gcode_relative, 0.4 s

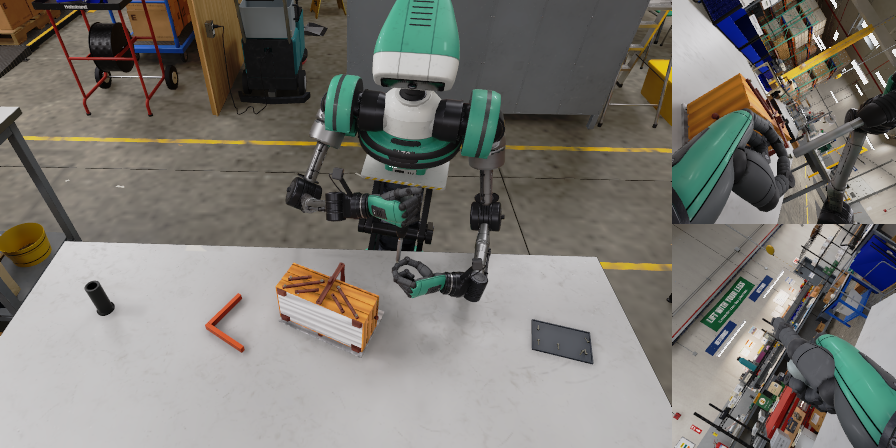R 443 88 397, -60 77 22, 80 60 11, 0, tips 67 95 79, 22 33 71, 5 30 61, -11 28 58, -27 37 69. L 477 39 168, -42 -89 20, -90 43 1, 0, tips 18 -41 105, 19 -53 107, 6 -45 63, -10 -43 56, -22 -42 51. Base. Camera 1273 101 1053, -70 -19 -69, -26 97 -1

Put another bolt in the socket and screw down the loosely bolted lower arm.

T2 G91 G1 X0.6 Y0.0 Z4.7
